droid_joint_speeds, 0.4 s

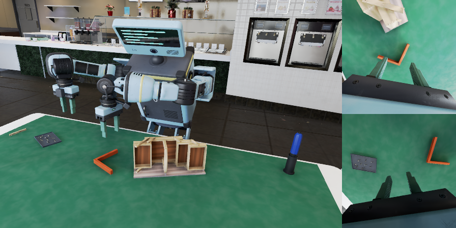R joints 143 61 -98 110 104 -97 53, 472 -319 984, 0 0 -100, 6 100 0, 40. L joints 127 0 -86 72 94 -95 -30, 527 -61 944, 1 0 -100, 98 -22 1, 61. Torso joints 351. Base. Camera 1278 437 1386, -89 -27 -38, -31 95 3

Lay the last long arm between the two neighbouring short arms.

[-0.16, 0.47, -0.01, -0.07, -0.24, -0.01, -0.48, 0.64, 0.00, 0.00, 0.00, 0.00, 0.00, 0.00, 0.00, 0.44, 0.001, 0.000, 0.000, 0.000]
